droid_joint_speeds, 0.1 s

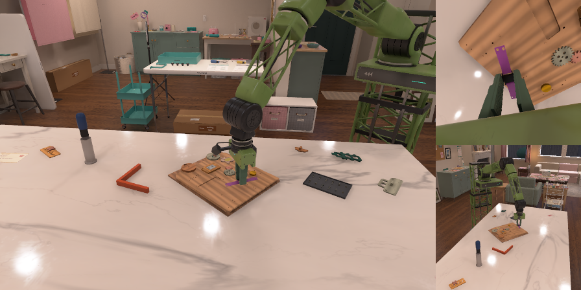R joints 6 69 75 0 38 19, 1017 -106 56, -3 0 -100, -42 -91 1, 21. Torso joints 816. Base. Camera 1615 403 593, -62 -64 -45, -72 69 0

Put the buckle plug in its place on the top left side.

[-0.05, 0.04, -0.01, 0.03, -0.08, -0.99, 0.87, 0.000, 0.000, 0.000, 0.00]
